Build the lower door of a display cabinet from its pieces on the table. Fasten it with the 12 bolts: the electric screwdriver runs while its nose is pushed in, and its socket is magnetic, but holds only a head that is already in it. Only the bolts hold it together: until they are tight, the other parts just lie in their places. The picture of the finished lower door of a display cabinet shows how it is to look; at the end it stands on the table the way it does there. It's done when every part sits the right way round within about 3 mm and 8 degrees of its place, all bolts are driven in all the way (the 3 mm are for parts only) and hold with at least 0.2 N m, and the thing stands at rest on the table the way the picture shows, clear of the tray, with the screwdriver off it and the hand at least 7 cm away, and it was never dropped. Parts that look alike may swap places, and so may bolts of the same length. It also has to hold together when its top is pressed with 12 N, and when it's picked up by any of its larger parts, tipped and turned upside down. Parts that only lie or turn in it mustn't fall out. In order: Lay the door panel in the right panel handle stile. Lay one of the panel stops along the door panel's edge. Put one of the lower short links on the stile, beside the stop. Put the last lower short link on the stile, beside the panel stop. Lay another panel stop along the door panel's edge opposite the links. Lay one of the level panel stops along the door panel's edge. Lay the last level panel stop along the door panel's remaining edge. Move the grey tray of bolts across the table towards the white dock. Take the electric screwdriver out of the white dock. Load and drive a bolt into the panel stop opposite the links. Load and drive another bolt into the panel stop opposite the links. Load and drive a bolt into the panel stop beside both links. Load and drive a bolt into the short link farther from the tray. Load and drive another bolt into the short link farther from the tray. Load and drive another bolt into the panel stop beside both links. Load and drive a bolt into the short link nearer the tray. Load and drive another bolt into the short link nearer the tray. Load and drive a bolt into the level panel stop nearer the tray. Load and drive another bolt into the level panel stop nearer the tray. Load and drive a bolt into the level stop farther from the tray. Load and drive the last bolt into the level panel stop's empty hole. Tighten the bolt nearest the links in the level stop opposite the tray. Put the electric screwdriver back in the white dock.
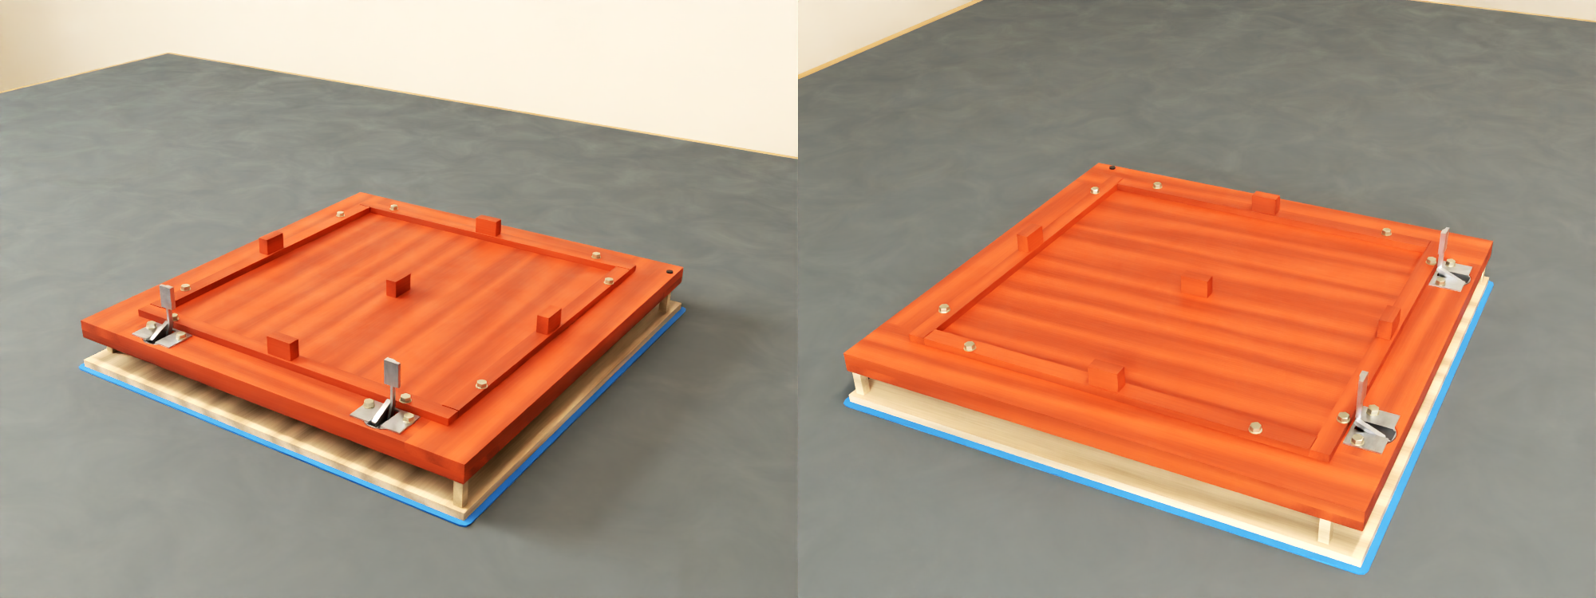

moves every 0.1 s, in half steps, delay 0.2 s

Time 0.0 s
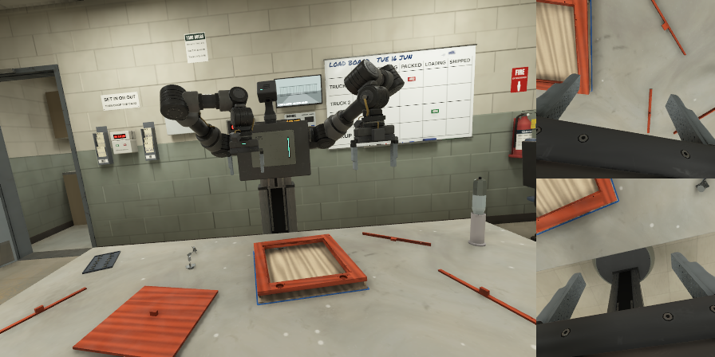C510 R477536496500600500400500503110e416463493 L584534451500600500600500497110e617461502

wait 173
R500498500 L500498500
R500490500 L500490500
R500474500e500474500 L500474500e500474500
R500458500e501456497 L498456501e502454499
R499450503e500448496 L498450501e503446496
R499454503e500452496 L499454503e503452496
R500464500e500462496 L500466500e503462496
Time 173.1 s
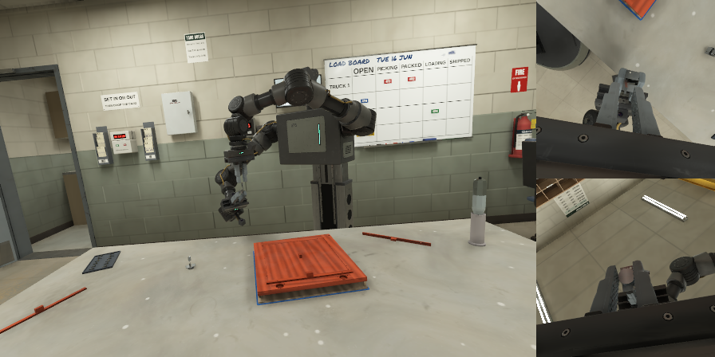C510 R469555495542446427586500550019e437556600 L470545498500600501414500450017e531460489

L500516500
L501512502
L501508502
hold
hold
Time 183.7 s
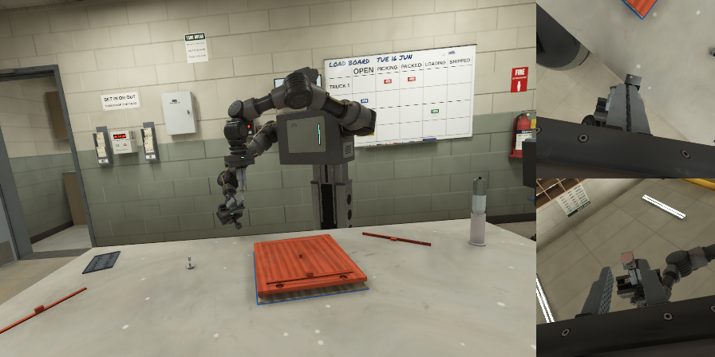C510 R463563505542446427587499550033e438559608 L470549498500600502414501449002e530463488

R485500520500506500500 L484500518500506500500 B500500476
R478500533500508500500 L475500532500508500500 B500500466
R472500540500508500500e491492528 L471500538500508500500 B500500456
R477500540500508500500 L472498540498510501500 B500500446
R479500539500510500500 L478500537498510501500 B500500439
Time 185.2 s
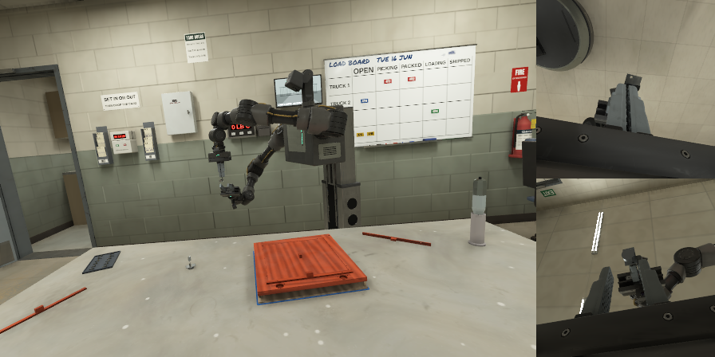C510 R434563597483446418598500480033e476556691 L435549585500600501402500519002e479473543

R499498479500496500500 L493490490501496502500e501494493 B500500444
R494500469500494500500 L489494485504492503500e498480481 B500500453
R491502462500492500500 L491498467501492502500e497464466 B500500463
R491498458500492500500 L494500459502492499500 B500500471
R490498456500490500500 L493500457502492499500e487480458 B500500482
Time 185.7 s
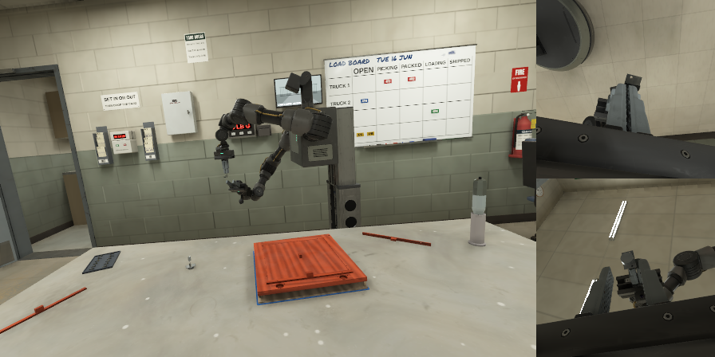C510 R438563623467446423592500461033e499557707 L436548613501600501408500539002e472469563

R490500456500490500500 L492500455500490500500
R489500459500490500500 L492500455500490500500
R492500464 L495500462500492500500
R495500476500496500500 L498498477e494490478
R498500490 L500498491
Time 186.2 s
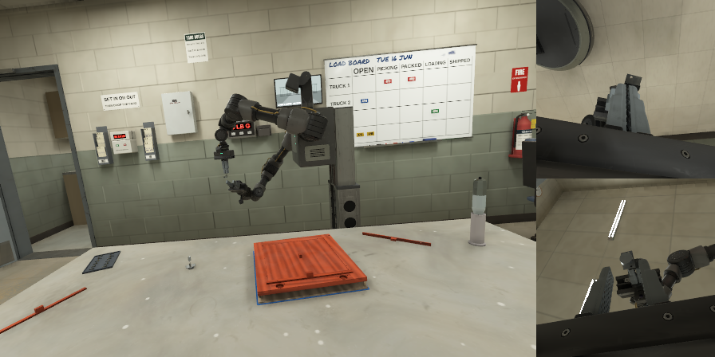C510 R437563619469445422593500464033e500559703 L435549609501600501407500536002e466464555

R499498498500498500500 L501498497
R500500500
L499500498
hold
L501500502
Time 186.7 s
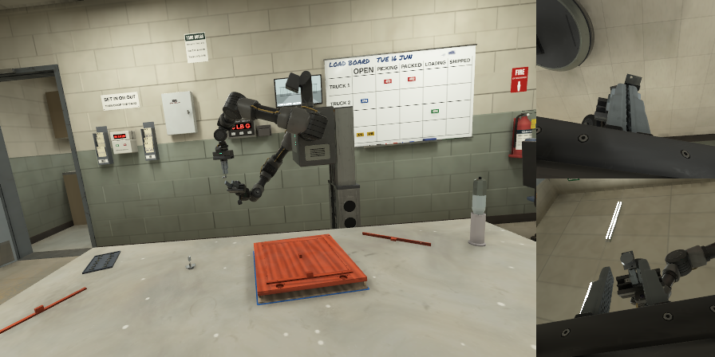C510 R436563617471445421594500465033e499559701 L435548607501600501406500535002e466463554

R501500502
R500500500 L500500500
hold
hold
hold
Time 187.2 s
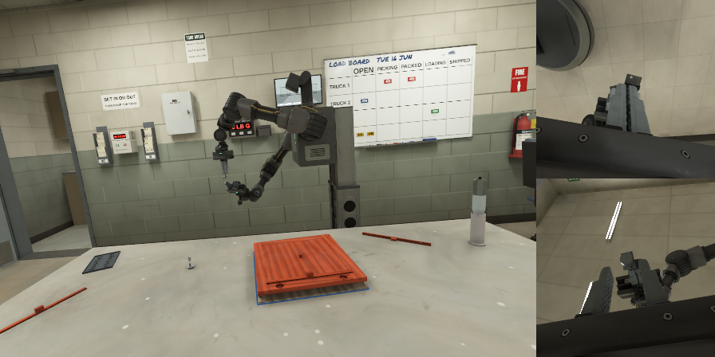C510 R436563617471446421594500465033e499559701 L435548607501600501406500535002e466463554

hold
hold
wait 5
L503500496
L505502487500496500500
L509504472500492500500
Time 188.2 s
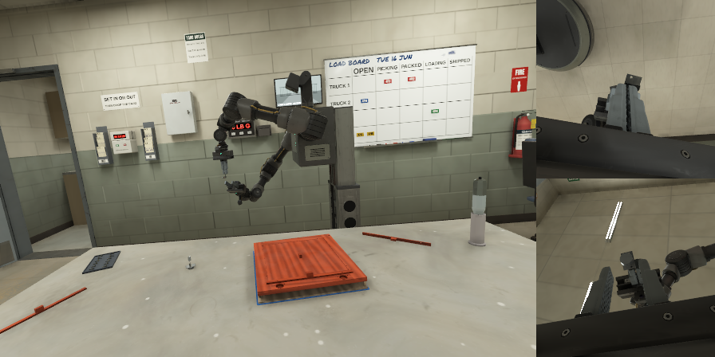C510 R436563617471446421594500465033e499559701 L435548607501600501406500535002e466463554

L514510451500486500500
L521514432500482500500
L528520414500476500500
L532522403500472500500
L533524396499472498500e489510392
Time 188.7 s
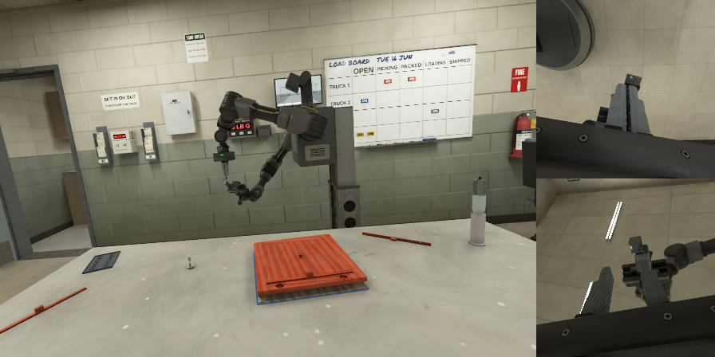C510 R436563617471446421594500465033e499559701 L438551598500600501404500526002e463463543

L533524396499472498500
L533526396499470498500
L533526396500470500500
L534524400500470500500e513514401
L536524399499470498500
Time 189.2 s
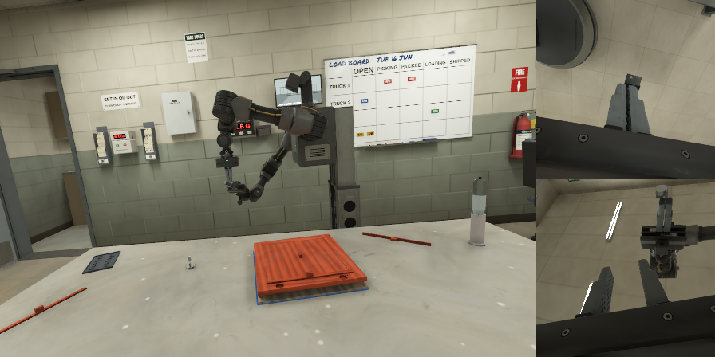C510 R436563617471446421594500465033e499559701 L447557569500600501400500498002e461468510

L535526401499470498500
L533528400499472498500
L531526397500472500500e535518406
L530524395500470500500
L531524397500470500500
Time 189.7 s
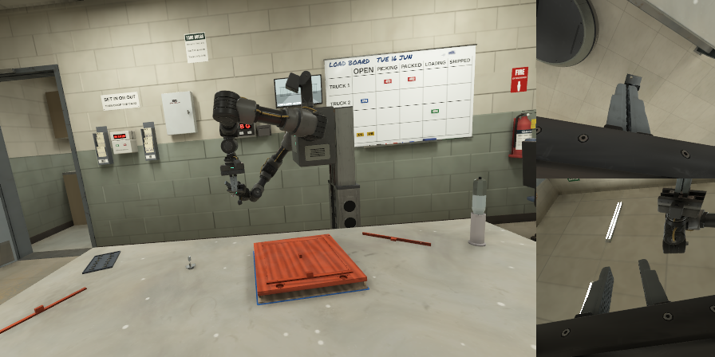C510 R436563617471446421594500465033e499559701 L456564543500600501404500472002e467473484

L533524398499470498500
L533522398497470499500
L535522397498470501500e572520413
L533524398500472500500
L533524396500472500500
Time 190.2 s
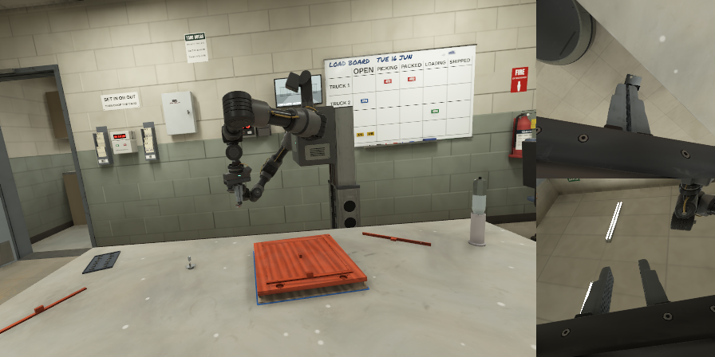C510 R436563617471446421594500465033e499559701 L464571516500600501415500447002e483479460

L531524397499470498500
L531526397498470501500
L531526397498470501500e594524442
L533522398500470500500
L532518394500470500500
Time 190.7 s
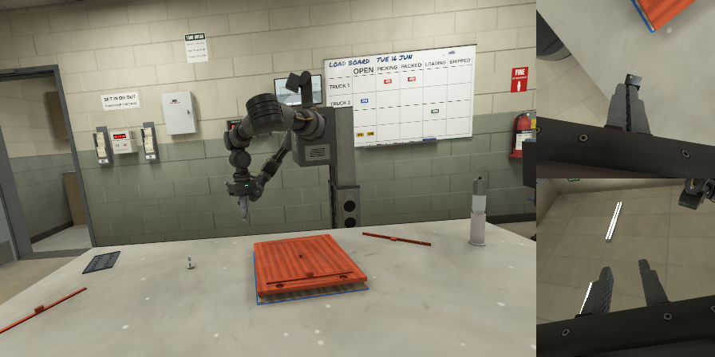C510 R436563617471446421594500465033e499559701 L472576492500600501430500428002e502485444

L532514394497470499500
L532510394497470499500
L533506398498470501500
L535504397498470501500
L534504395498470501500
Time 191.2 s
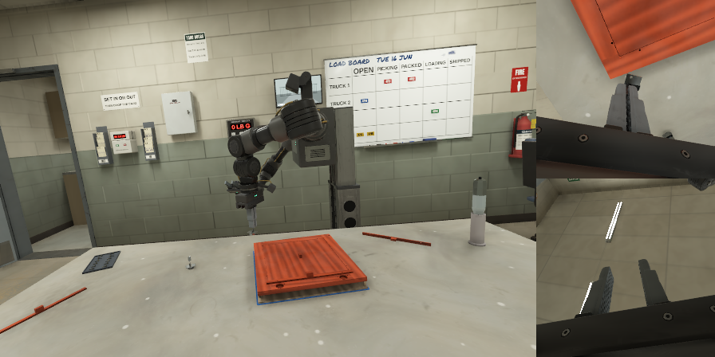C510 R436563617471446421594500465033e499560702 L481581462500600501454500411002e532494432

L530504395499470498500
L527504394499470498500
L527504394498470501500
L533502396498470501500e535500499
L533500398497470499500
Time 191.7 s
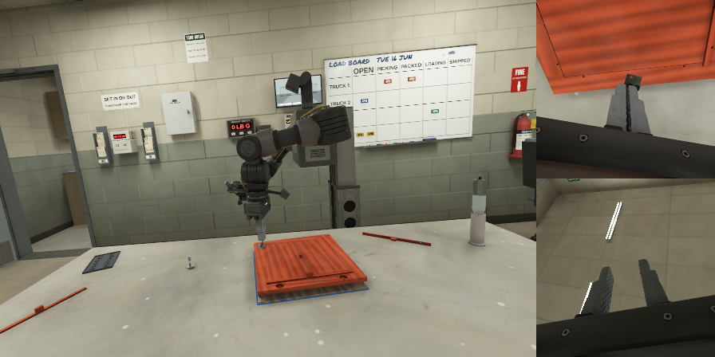C510 R436563617471446421594500465033e499560702 L489582437500600501477501403002e546498430

L528502400497470499500
L522512412498474501500
L519516427498480501500
L514520449497486499500
L507520468497490499500
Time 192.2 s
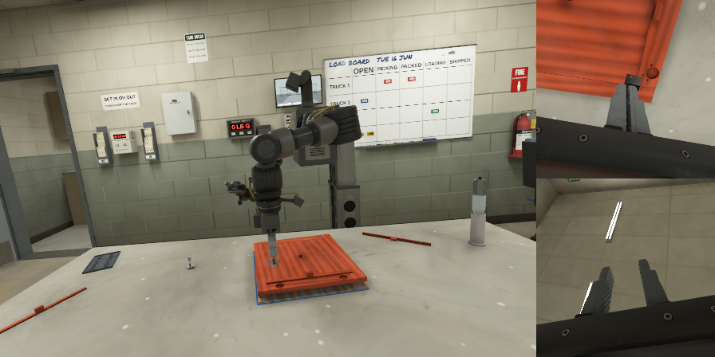C510 R436563617471446421594500465033e499559701 L498584410500600501505501400002e552498430

L502518486
L498514496
hold
hold
L500500500
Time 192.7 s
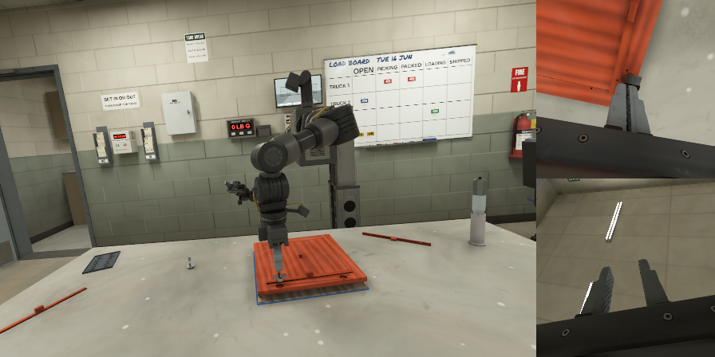C510 R436563617471446421594500465033e499559701 L499589404500600499511499401002e549498430

hold
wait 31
L501502502
L499506503
L500512504
L498514505
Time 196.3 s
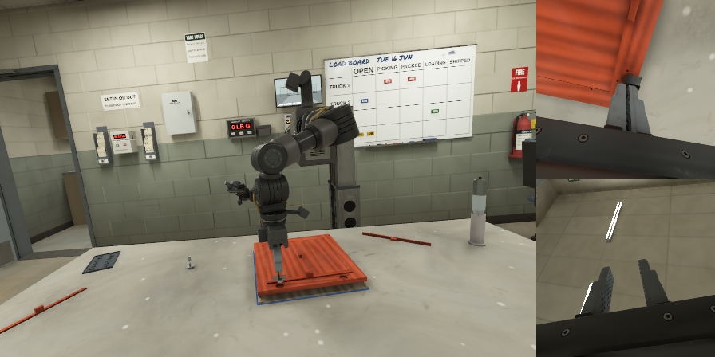C510 R436563617471446421594500465033e499559701 L499590404500600499511499401002e549498430

L498512505
L500508504
hold
hold
hold
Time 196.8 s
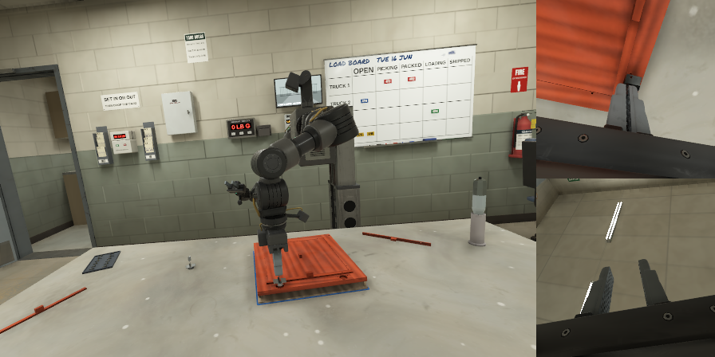C510 R436563617471446421594500465033e499559701 L499592405500600499511499401002e549498430

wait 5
L500502500
L500506500
L500508500
L500508500
L500508500
L500508500
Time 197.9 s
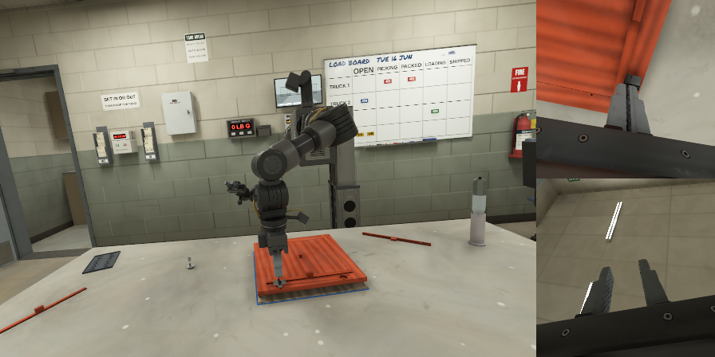C510 R436563617471446421594500465033e499559701 L499594405500600499511499401002e548498430

L500508500
L500508500
L500506500
hold
hold
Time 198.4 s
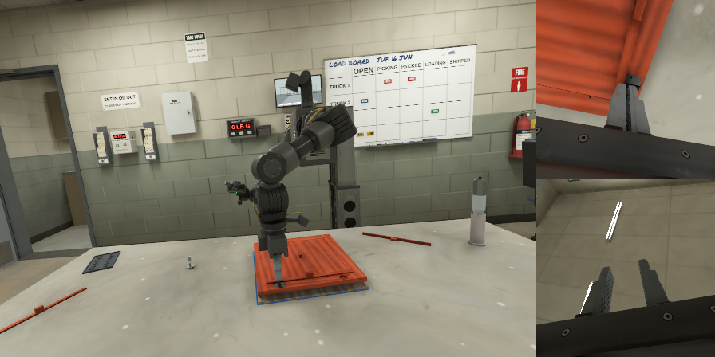C510 R437563617471446421594500465033e499559701 L499596405500600499511499401002e547498430

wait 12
L500504500500500500515
L500504500500500500511
hold
hold
hold
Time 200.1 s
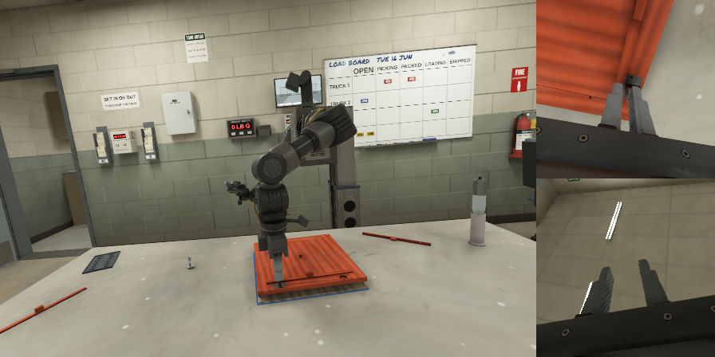C510 R436563617471446421594500465033e499559701 L499596405500600499511499401017e547498430

hold
hold
hold
L500498500
L501494502
L501486502
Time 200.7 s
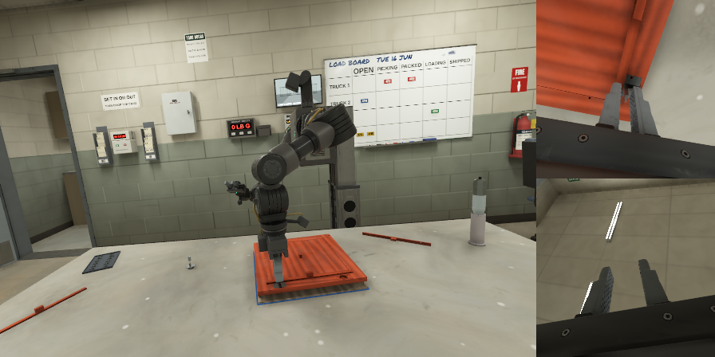C510 R436563617471446421594500465033e499559701 L499596405500600499511499401013e547498430

L501474502
L498462501
L498456501
L500458500
L502468499
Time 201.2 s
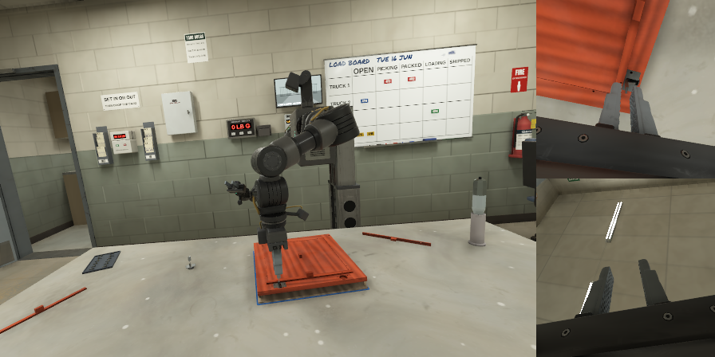C510 R436563617471446421594500465033e499559701 L499590405500600499511499401013e549498430

L500480500
hold
hold
L500500500
hold
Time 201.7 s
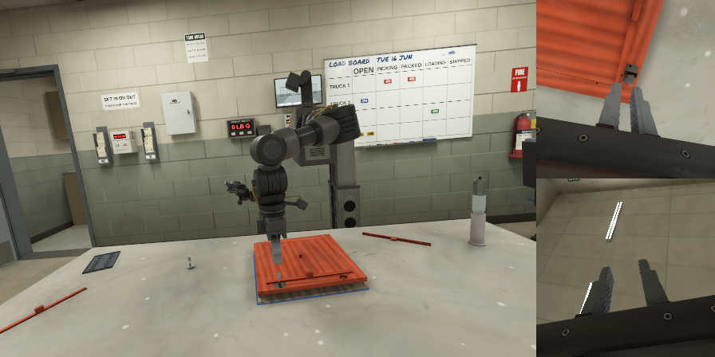C510 R436563617471446421594500465033e499559701 L499584405500600499511499401013e551498430

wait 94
L495500504
L487500510500498500500
L472500520500496500500
L456500528500494500500
L438498538500492500500
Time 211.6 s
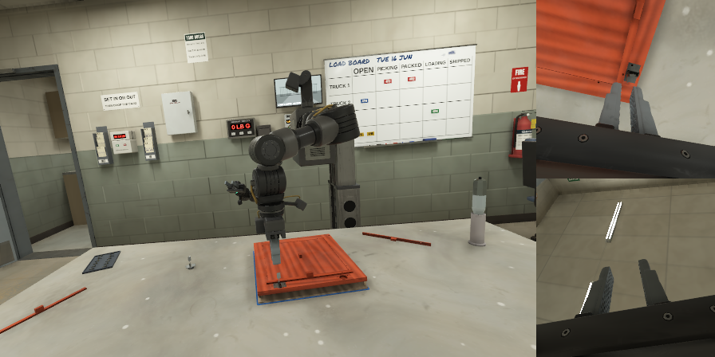C510 R436563617471446421594500465033e499559701 L497584407500600499512499401013e549497430

L425498547500490500504
L417498553503488501500
L415498554503488501500
L412498553500488500500
L412498553500488500500
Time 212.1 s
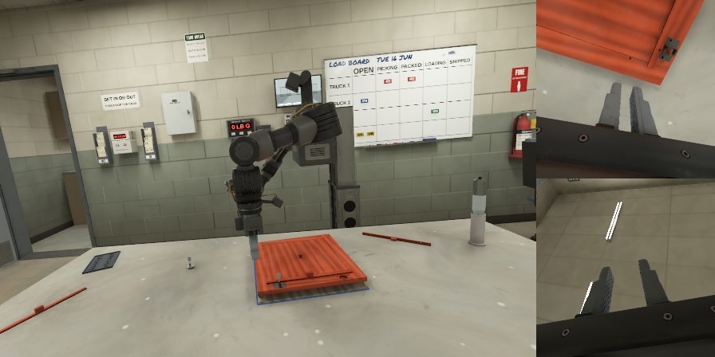C510 R436563617471446421594500465033e499559701 L479584418500600500520500402017e532495432

L413500555500488500500
L415502554500488500500
L415502554500488500503e417492535
L413500555501488502500
L411496555499488503500
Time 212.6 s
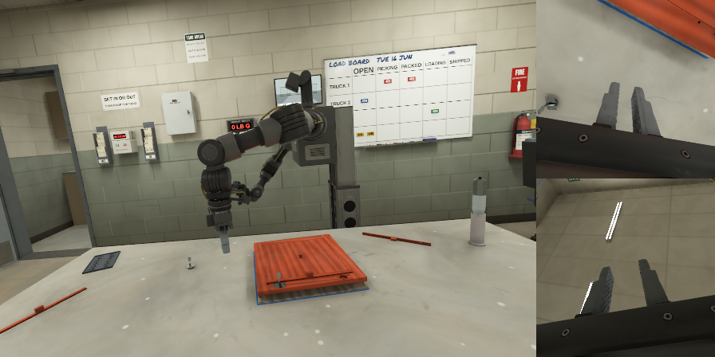C510 R436563617471446421594500465033e499560701 L457584431500600500531500405017e510494439

L416496555500488500500
L417498555500488500496
L419498554500488500500
L426504549500488500500
L431510541498490501500
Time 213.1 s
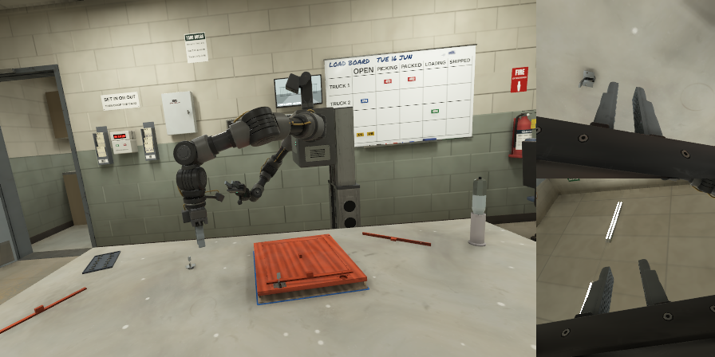C510 R436563617471446421594500465033e499560702 L436584444500600500540500408020e493494449

L448516531498494501500
L464518522501496502500
L481518511
L493514503500498500500
L498508501
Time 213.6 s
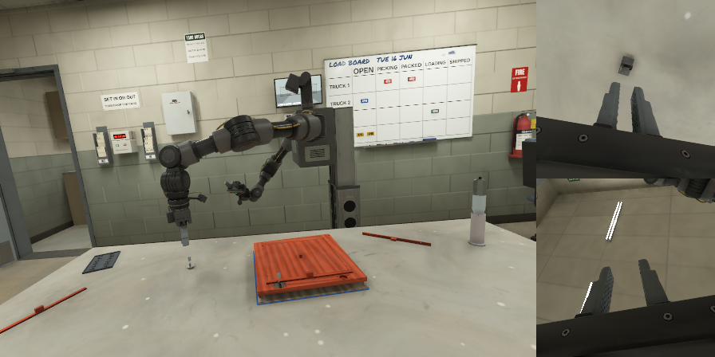C510 R436563617471446421594500465033e499560702 L421587454500600500547500412016e478498463

hold
hold
hold
hold
L500500500
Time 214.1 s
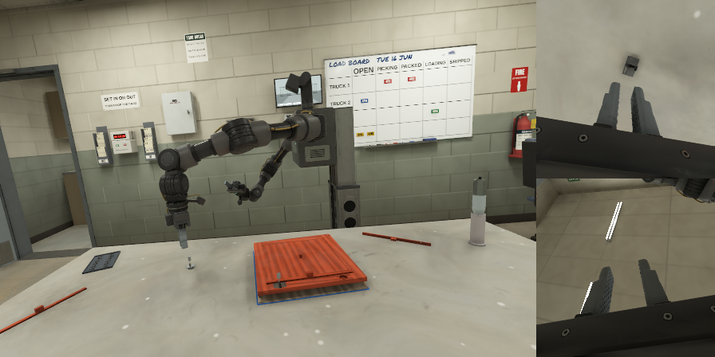C510 R436563617471446421594500465033e499560702 L420589454500600500548500412016e476499465

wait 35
L503504501
L504510503500504500500
L506520504500506500500
L508530503500508500500
L509536505500510500500
L509538505498510501500
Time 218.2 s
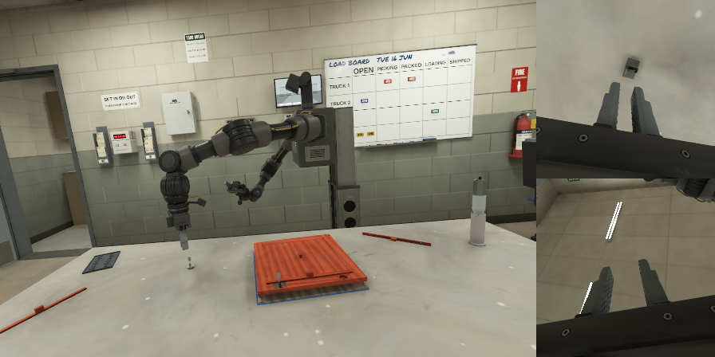C510 R436563617471446421594500465033e499560702 L420591455500600500545500411016e477501465

L506532504498508501500
L505526502
L501520502
L500518500
L498514501
